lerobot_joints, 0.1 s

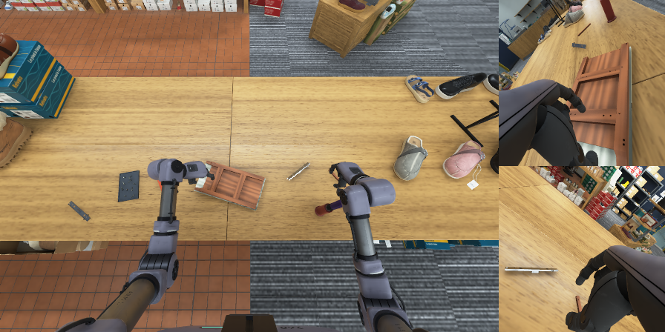R joints -8 21 117 16 -70 10, 440 -351 931, 0 1 -100, 100 0 0, 26, tips 15 18 124, 23 75 126, 5 44 74, -11 40 66, -27 38 59. L joints 9 6 90 40 -86 -68, 462 214 836, 0 0 -100, -35 94 1, 40, tips 15 -10 117, 24 -88 124, 5 -43 74, -11 -40 66, -27 -38 59. Torso joints 558. Base. Head 0 69. Camera 216 0 1645, 36 0 -93, 0 -100 0
{"right_j1.pos": -8.1, "right_j2.pos": 20.9, "right_j3.pos": 116.7, "right_j4.pos": 15.9, "right_j5.pos": -70.5, "right_j6.pos": 9.7, "right_grip.pos": 27, "right_thumb_x.pos": 14.7, "right_thumb_y.pos": 18.2, "right_thumb_z.pos": 124.4, "right_index_x.pos": 23.0, "right_index_y.pos": 74.8, "right_index_z.pos": 125.7, "right_middle_x.pos": 5.0, "right_middle_y.pos": 43.5, "right_middle_z.pos": 74.3, "right_ring_x.pos": -11.3, "right_ring_y.pos": 40.2, "right_ring_z.pos": 66.0, "right_little_x.pos": -27.1, "right_little_y.pos": 37.7, "right_little_z.pos": 59.4, "left_j1.pos": 9.4, "left_j2.pos": 6.3, "left_j3.pos": 89.6, "left_j4.pos": 40.4, "left_j5.pos": -85.6, "left_j6.pos": -68.3, "left_grip.pos": 42, "left_thumb_x.pos": 15.1, "left_thumb_y.pos": -10.2, "left_thumb_z.pos": 116.5, "left_index_x.pos": 24.3, "left_index_y.pos": -87.8, "left_index_z.pos": 124.1, "left_middle_x.pos": 5.0, "left_middle_y.pos": -43.3, "left_middle_z.pos": 74.3, "left_ring_x.pos": -11.3, "left_ring_y.pos": -40.2, "left_ring_z.pos": 66.0, "left_little_x.pos": -27.1, "left_little_y.pos": -37.8, "left_little_z.pos": 59.3, "t1.pos": 557.9, "forward.pos": 0.0, "left.pos": 0.0, "turn_left.pos": 0.0, "pan.pos": 0.0, "tilt.pos": 68.7}

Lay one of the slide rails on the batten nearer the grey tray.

{"right_j1.pos": -8.1, "right_j2.pos": 20.7, "right_j3.pos": 116.7, "right_j4.pos": 15.7, "right_j5.pos": -70.5, "right_j6.pos": 9.6, "right_grip.pos": 27, "right_thumb_x.pos": 14.8, "right_thumb_y.pos": 19.0, "right_thumb_z.pos": 124.4, "right_index_x.pos": 22.4, "right_index_y.pos": 74.8, "right_index_z.pos": 125.7, "right_middle_x.pos": 5.0, "right_middle_y.pos": 43.7, "right_middle_z.pos": 73.7, "right_ring_x.pos": -11.5, "right_ring_y.pos": 40.2, "right_ring_z.pos": 66.1, "right_little_x.pos": -27.1, "right_little_y.pos": 37.6, "right_little_z.pos": 59.4, "left_j1.pos": 2.5, "left_j2.pos": 13.1, "left_j3.pos": 95.7, "left_j4.pos": 43.8, "left_j5.pos": -76.4, "left_j6.pos": -56.5, "left_grip.pos": 33, "left_thumb_x.pos": 15.1, "left_thumb_y.pos": -14.2, "left_thumb_z.pos": 109.5, "left_index_x.pos": 23.3, "left_index_y.pos": -78.8, "left_index_z.pos": 111.1, "left_middle_x.pos": 5.0, "left_middle_y.pos": -43.0, "left_middle_z.pos": 74.4, "left_ring_x.pos": -11.3, "left_ring_y.pos": -40.2, "left_ring_z.pos": 66.1, "left_little_x.pos": -27.4, "left_little_y.pos": -37.9, "left_little_z.pos": 58.8, "t1.pos": 557.9, "forward.pos": 0.0, "left.pos": 0.1, "turn_left.pos": 0.0, "pan.pos": 0.0, "tilt.pos": 68.7}
